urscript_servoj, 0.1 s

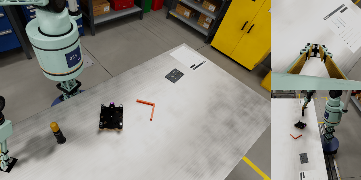R joints 74 63 128 0 -36 0, 228 -666 49, 13 -40 -91, -95 -30 0, 32. Torso joints 303. Base. Camera 876 -629 1011, -26 59 -76, 86 50 9
servoj([1.2877, 1.0987, 2.2341, -0.0040, -0.6337, -0.0062])
rq_move(208)
set_torso([0.303])
set_base([0.000, 0.000, 0.0000])

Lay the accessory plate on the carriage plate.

servoj([1.2886, 1.1186, 2.2258, -0.0029, -0.6469, -0.0078])
set_base([0.000, 0.000, -0.0003])
